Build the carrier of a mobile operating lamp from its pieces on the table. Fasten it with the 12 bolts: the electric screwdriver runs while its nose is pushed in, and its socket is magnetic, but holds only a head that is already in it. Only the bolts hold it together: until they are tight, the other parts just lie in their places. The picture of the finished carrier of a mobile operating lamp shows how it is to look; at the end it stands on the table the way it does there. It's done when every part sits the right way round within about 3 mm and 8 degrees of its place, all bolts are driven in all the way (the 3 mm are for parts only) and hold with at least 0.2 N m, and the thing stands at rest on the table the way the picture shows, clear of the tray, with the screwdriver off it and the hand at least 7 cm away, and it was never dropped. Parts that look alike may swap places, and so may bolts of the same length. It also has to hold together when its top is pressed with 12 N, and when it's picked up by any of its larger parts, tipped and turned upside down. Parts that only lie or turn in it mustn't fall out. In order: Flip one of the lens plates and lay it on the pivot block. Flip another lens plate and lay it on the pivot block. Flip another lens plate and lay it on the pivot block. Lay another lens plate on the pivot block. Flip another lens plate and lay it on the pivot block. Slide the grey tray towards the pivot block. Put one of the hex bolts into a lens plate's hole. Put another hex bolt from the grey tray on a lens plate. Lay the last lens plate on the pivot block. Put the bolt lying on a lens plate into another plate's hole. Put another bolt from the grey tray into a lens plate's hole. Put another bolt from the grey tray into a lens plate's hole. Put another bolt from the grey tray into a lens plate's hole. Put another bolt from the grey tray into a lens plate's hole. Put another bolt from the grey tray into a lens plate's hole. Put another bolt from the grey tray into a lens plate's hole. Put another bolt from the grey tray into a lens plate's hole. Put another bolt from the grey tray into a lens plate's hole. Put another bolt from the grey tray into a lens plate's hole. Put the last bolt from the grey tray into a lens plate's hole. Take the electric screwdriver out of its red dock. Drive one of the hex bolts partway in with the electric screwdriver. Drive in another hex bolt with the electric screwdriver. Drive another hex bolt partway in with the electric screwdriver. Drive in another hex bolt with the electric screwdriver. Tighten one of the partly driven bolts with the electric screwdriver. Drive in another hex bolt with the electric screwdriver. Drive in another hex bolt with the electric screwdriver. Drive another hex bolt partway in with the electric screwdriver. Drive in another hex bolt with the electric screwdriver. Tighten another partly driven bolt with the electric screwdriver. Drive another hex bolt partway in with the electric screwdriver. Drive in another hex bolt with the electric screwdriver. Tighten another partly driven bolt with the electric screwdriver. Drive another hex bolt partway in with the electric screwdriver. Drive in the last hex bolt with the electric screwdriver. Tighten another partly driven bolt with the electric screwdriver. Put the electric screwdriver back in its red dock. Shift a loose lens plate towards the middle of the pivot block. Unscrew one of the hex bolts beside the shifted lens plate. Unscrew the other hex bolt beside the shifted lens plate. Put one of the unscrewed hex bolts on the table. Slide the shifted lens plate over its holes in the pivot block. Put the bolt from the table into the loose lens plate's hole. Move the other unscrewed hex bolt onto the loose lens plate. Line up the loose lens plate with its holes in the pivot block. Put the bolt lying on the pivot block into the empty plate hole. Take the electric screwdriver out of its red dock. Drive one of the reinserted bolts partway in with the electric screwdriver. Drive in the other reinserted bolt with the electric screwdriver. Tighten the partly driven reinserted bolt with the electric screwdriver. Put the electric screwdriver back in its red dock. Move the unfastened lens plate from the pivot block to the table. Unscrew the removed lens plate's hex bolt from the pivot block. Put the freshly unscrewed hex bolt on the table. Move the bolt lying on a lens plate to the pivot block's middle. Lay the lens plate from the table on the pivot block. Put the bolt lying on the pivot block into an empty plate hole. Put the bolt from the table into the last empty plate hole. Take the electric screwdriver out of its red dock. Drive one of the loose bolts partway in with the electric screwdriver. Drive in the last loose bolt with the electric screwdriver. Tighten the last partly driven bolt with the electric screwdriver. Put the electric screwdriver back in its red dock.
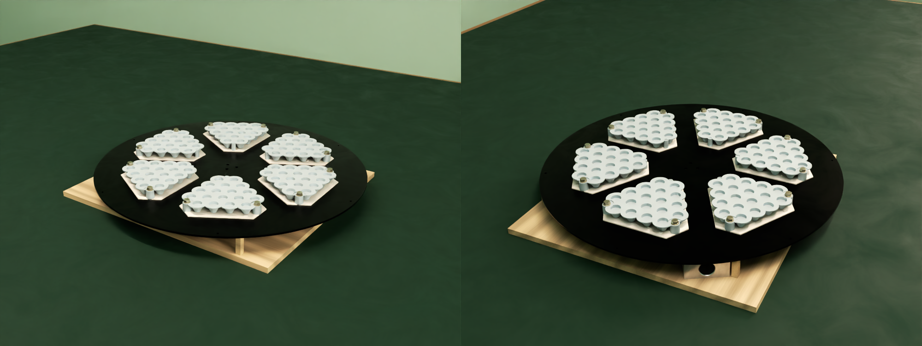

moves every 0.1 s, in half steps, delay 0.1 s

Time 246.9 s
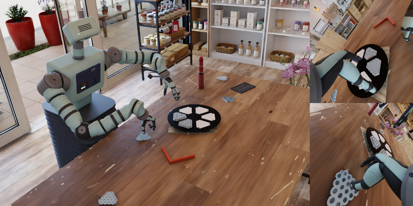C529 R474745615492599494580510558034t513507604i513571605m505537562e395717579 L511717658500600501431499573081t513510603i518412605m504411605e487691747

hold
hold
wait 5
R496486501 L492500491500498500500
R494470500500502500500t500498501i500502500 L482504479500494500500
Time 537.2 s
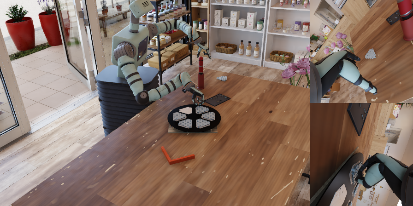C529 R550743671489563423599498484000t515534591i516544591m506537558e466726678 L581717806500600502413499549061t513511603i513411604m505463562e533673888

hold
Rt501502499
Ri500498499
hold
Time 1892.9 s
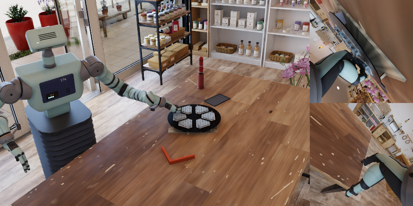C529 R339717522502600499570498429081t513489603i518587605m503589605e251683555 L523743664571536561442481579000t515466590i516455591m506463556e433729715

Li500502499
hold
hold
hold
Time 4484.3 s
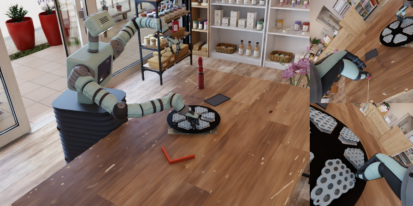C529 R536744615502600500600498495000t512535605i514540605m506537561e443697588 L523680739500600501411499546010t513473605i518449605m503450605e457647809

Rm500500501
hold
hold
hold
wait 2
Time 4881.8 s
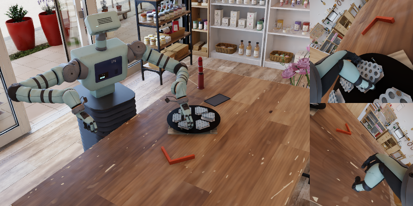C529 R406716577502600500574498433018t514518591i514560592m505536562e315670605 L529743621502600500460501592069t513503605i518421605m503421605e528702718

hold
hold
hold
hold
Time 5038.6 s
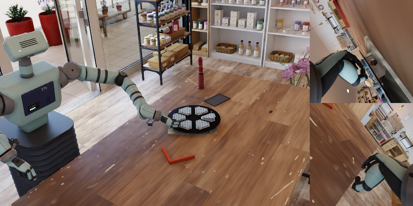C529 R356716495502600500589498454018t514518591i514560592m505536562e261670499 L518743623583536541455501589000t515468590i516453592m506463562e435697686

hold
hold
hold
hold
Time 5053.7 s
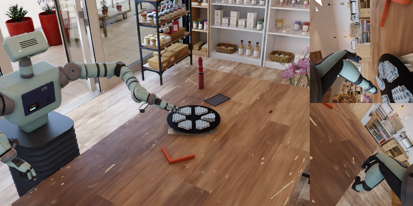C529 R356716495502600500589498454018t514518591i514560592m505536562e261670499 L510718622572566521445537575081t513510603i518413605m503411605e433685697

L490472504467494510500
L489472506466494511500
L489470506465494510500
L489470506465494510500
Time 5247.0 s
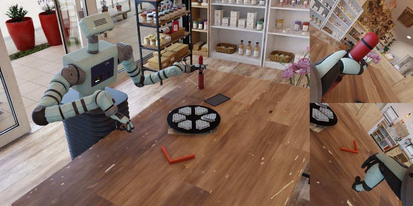C529 R448717572502600500589498454018t514518591i514560592m505536562e355683565 L575716745579503439439492421000t529447587i516470559m504471558e458738764

L500502500m500490490
L499502501
L496502501
L496502501
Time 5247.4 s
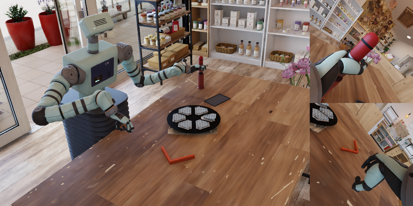C529 R448717572502600500589498454018t514518591i514560592m505536562e355683565 L575717745579503439439492421000t529447587i516470559m504470558e458739763

L497502500
L497502500
L497504500
L497494500
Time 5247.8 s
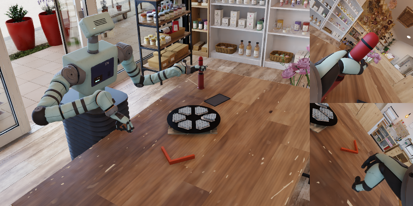C529 R448717572502600500589498454018t514518591i514560592m505536562e355683565 L575718745579504439439492421000t529447587i516470559m504470558e458739764

hold
hold
Lm501490489
hold
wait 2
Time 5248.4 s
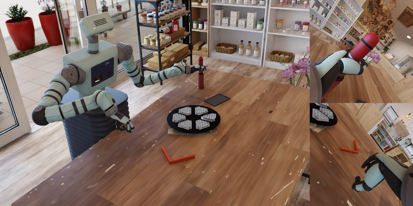C529 R448717572502600500589498454018t514518591i514560592m505536562e355683565 L575718745579503439439492421000t529447587i516470559m505470558e458739763

hold
hold
hold
Lm500490489
hold
hold
hold
hold
hold
hold
hold
hold
hold
hold
hold
hold
Li502490487
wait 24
Li502490488
hold
L499496499500500500500i500498497m500499498
Lt499503504i500500506m500498501
Lt497518514i501494529m500496517
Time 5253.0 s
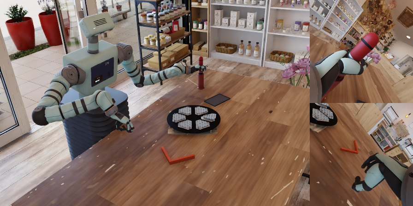C529 R448717572502600500589498454018t514518591i514560592m505536562e355683565 L575718745579503438439492421000t530448587i516470561m505471560e458739764

Lt490543519i502469544m499473539
L499496499t489550514i501444538m499447542
Lt485545504i498449520
Lt490528498i501467501m500468509
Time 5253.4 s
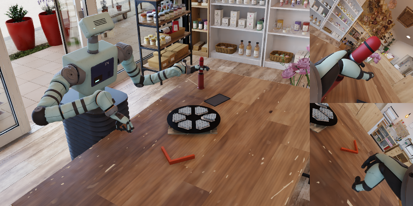C529 R448717572502600500589498454018t514518591i514560592m505536562e355684565 L575718745579503438439492421057t519496607i517424607m503429605e458739764

Lt493514497m500484500
Lt497506498i501494498m500490499
hold
hold
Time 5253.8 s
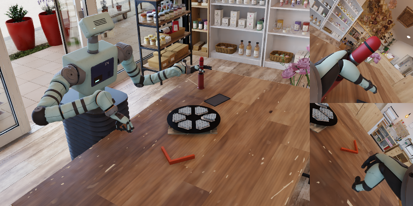C529 R448717572502600500589498454018t514518591i514560592m505536562e355684565 L575718745579503438439492421081t513510603i517413605m504412605e458739764

L496496501
L489496508
L479496515
L466496525
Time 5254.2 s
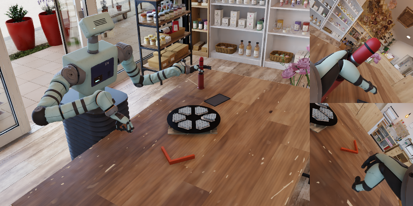C529 R448717572502600500589498454018t514518591i514560592m505536562e355683565 L572718746579503439439492421081t513510603i517413605m504411605e455739765

L456494532
L454496536
L454496536
L456496535
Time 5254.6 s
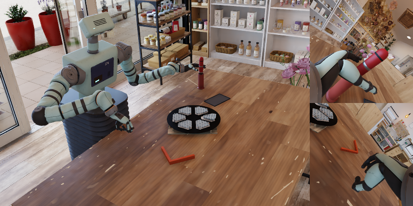C529 R448717572502600500589498454018t514518591i514560592m505536562e355683565 L563717754579504439439492421081t513510603i517413605m504411605e445738771

L456496535e453486532
L454498536
L453496538
L454496536
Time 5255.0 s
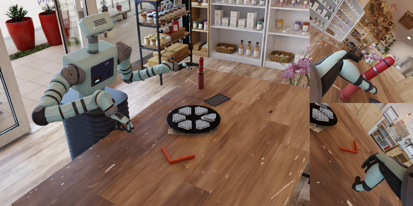C529 R448717572502600500589498454018t514518591i514560592m505536562e355684565 L552717762579504439439492421081t513510603i517413605m504411605e434734778

L460496531
L470496521
L483496514
L491496508
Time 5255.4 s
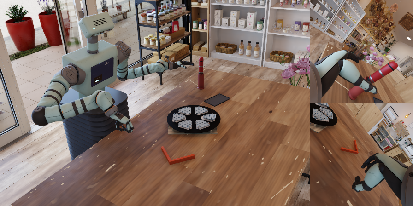C529 R448717572502600500589498454018t514518591i514560592m505536562e355684565 L546717767579504439439492421081t513510603i518412605m504411605e427731781

hold
L499498501
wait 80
L497498494500502500500t500497501i500502500m500504500
L496496482504506501500
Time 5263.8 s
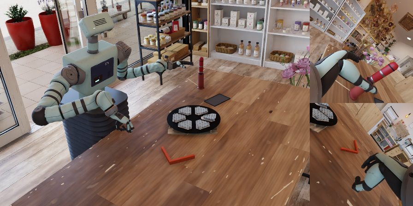C529 R448717572502600500589498454018t514518591i514560592m505536562e355684565 L546717766578504438438492422081t513510603i517413605m504411605e426731782

L493496465510512504500t500497501e505486520
L489498443514518506500i500499500
L489496426517524509500e519470537
L491494419521528510500
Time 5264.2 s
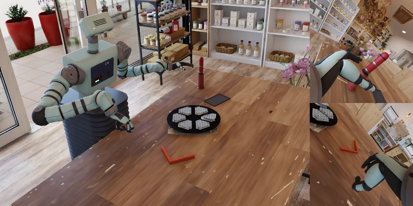C529 R448717572502600500589498454018t514518591i514560592m505536562e355684565 L544717754570514429429496429079t513507604i517416606m504414605e428727787

L492496415521528510500
L492496412521528510500
L491496411521530510500e563464533
L488498411521530510500
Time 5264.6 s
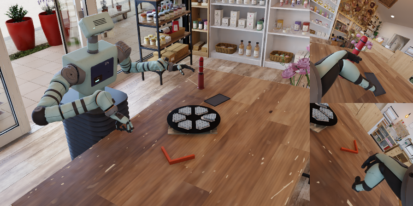C529 R448717572502600500589498454018t514518591i514560592m505536562e355684565 L542717734552531420416501446080t513507604i517415606m504414605e439720794

L485500411521528510500
L485496411521528510500e583462511
L485496414521530510500
L485498414521530510500
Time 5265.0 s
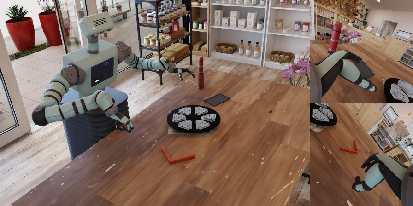C529 R448717572502600500589498454018t514518591i514560592m505536562e355683565 L539717714531547417406501465080t513507604i517415605m504415605e457713796

L487498412521528510500
L488498411521528510500
L488498414521530510500
L488496416521528510500
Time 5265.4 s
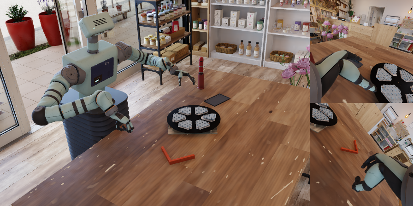C529 R448717572502600500589498454018t514518591i514560592m505536562e355683565 L537718694510561422401498486080t513507604i517415605m504415605e478706790

L490494421523528509500
L494496425521528504500
L502500434518530499500
L513502448514530492500
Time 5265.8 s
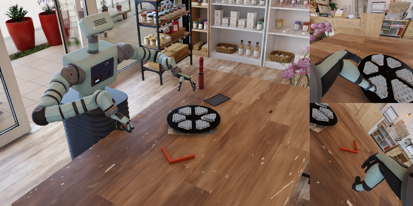C529 R448717572502600500589498454018t514518591i514560592m505536562e355683565 L536719677492574433400495507080t513507604i517415605m504415605e494700778

L522504462511528486500
L524504465511530483500
L524504465511530483500
L524504465510528482500
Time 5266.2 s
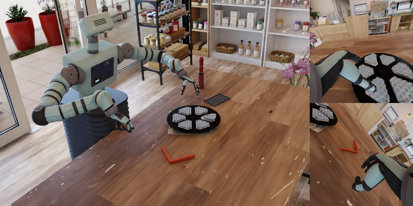C529 R448717572502600500589498454018t514518591i514560592m505536562e355683565 L541721668487581443404505529080t513507604i517415605m504415605e500698770

L524504465510528482500
L523502466510530482500
L523504466512530480500
L523506466512528480500
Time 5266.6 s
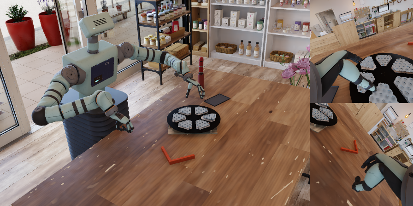C529 R448717572502600500589498454018t514518591i514560592m505536562e355683565 L547723660487588454415514551080t513507604i517415605m504415605e505697762

L523506466511528483500
L522504468511528483500
L520504466512528480500
L522504468512528480500
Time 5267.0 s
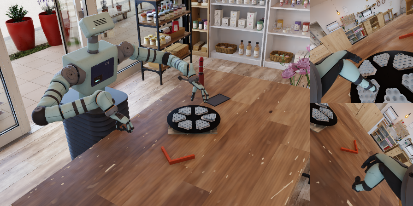C529 R448717572502600500589498454018t514518591i514560592m505536562e355683565 L552725652490593465431519570080t513507604i517415605m504415605e509696752

L523506469510528482500
L522506471510530482500
L522504471512528480500
L520506469512528480500
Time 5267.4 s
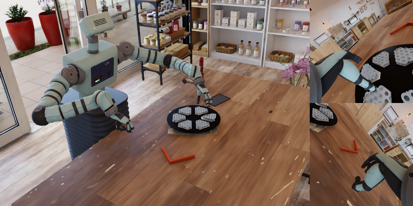C529 R448717572502600500589498454018t514518591i514560592m505536562e355683565 L558727645496597475451520585080t513507604i517415605m504415605e511695741

L520510469513528482500
L520510469511526483500
L516514476509520486500
L510522485506514489500
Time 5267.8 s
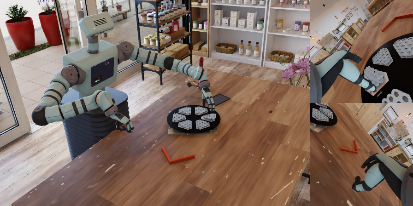C529 R448717572502600500589498454018t514518591i514560592m505536562e355683565 L562730638503599483471517594080t513507604i517415605m504415605e512695728

L506524494503508494500
L503518500500502497500
L500510503
hold
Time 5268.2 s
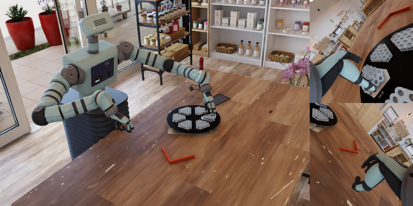C529 R448717572502600500589498454018t514518591i514560592m505536562e355683565 L563735637506599484475517595080t513507604i517415605m504415605e511697725

L497498503
hold
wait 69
L499490501
L497480503500498500500
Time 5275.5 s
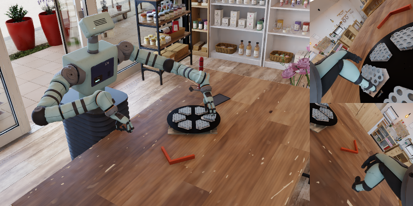C529 R448717572502600500589498454018t514518591i514560592m505536562e355683565 L563735637506599484475517595080t513507604i517415605m504415605e511697726

L499472504500492500500
L499470507500484503500
L500476511499476504500
L501488513499470504500
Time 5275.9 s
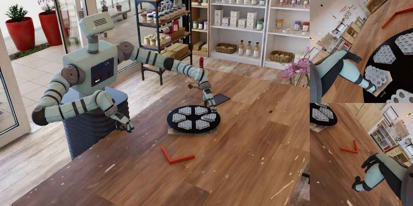C529 R448717572502600500589498454018t514518591i514560592m505536562e355683565 L563730638506599484463517592080t513507604i517415605m504415605e512694729

L503494514497466506500
L501496516497464506500
L503496517499464504500
L501496516500466506500
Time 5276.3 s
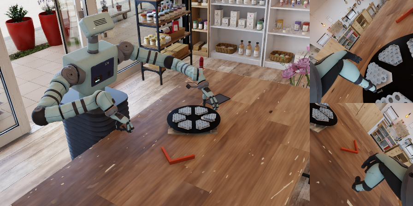C529 R448717572502600500589498454018t514518591i514560592m505536562e355683565 L565729642506599485439516578080t513507604i517415605m504415605e512694733

L500496514499466507500
L501496513497464506500
L503496514499464504500
L503496514499464504500
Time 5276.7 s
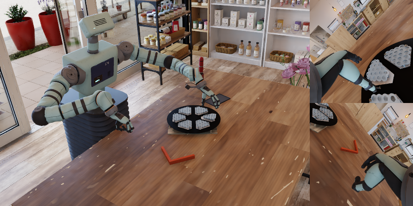C529 R448717572502600500589498454018t514518591i514560592m505536562e355683565 L565729645506599485420514558080t513507604i517415605m504415605e512695734

L503496514497466506500
L503496514499466507500
L501496513500464506500
L501496513499464504500
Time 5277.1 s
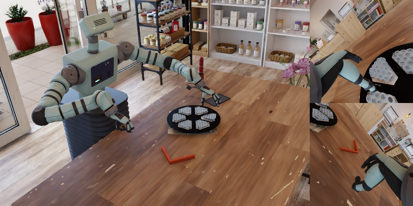C529 R448717572502600500589498454018t514518591i514560592m505536562e355683565 L566729649506599485407510534080t513507604i517415605m504415605e511696732

L501498516499466504500
L501498516500466506500e502500482
L503496514500464506500
L503498514497464506500
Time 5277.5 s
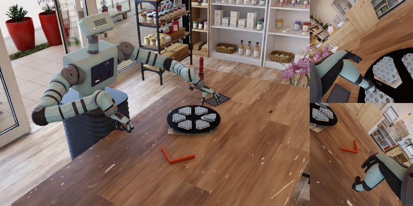C529 R448717572502600500589498454018t514518591i514560592m505536562e355683565 L567729652506599485401507508080t513507604i517415605m504415605e511697729

L503498514497466506500
L503498514500466506500
L503498514500464506500
L501500513500464506500
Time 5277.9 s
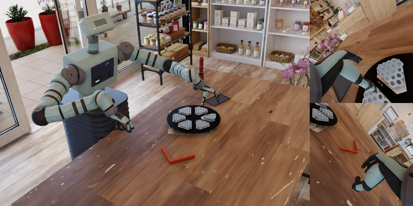C529 R448717572502600500589498454018t514518591i514560592m505536562e355683565 L568730655505599485402502480080t513507604i517415605m504415605e511698725

L503498514499466504500
L503498514499466504500
L503498514500464506500
L501498516500464506500e496492470
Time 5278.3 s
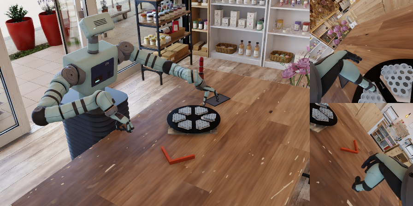C529 R448717572502600500589498454018t514518591i514560592m505536562e355683565 L568730658505599485411498454080t513507604i517415605m504415605e510698719

L501498516499466504500
L504496516499468504500
L501498513499472504500
L500498508500480503500
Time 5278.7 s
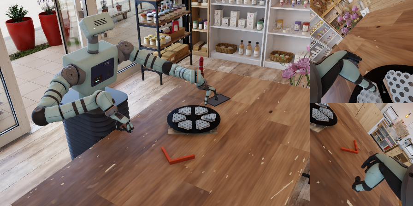C529 R448717572502600500589498454018t514518591i514560592m505536562e355683565 L569730661505599485425494434080t513507604i517415605m504415605e509697714

L499496504501490501500
L497496503500496500500
hold
hold
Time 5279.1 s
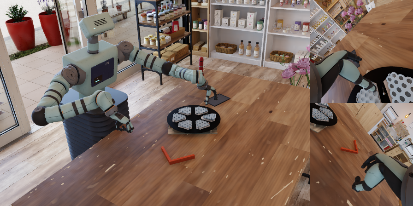C529 R448717572502600500589498454018t514518591i514560592m505536562e355683565 L569730662505599486428493430080t513507604i517415605m504415605e509697713

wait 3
B503493500
B509480500
B515468500
B518463500
